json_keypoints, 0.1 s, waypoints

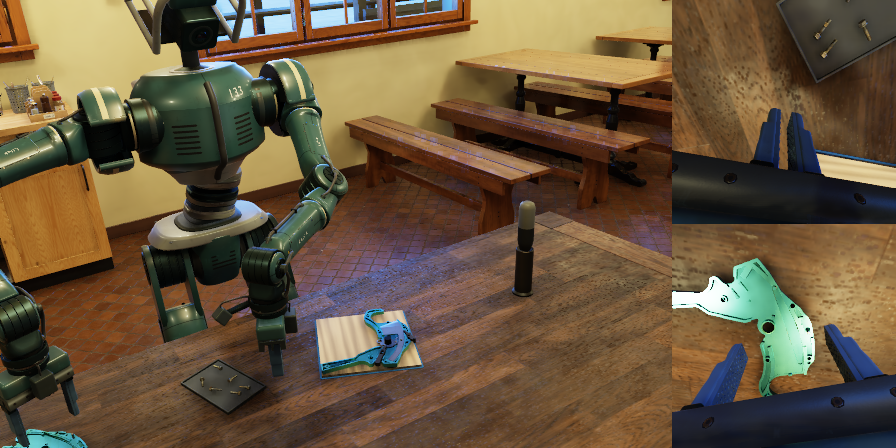R 405 -455 58, 0 0 -100, -38 92 0, 79. L 511 -69 72, 0 0 -100, -91 41 1, 9. Base. Camera 1382 -381 740, -81 43 -39, 49 87 -7
{"right": {"points": [405.2, -455.1, 177.7, 424.5, -501.1, 57.7, 386.4, -409.2, 57.6]}, "left": {"points": [511.5, -69.2, 192.3, 497.7, -62.7, 72.4, 524.2, -74.8, 72.2]}, "base": [0.0, 0.0, 0.000]}

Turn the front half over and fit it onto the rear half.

{"right": {"points": [400.9, -452.7, 152.7, 419.4, -495.7, 32.7, 382.8, -409.7, 32.6]}, "left": {"points": [510.8, -70.2, 192.3, 497.5, -62.6, 72.4, 524.3, -74.9, 72.3]}, "base": [-0.2, -0.5, 0.000]}
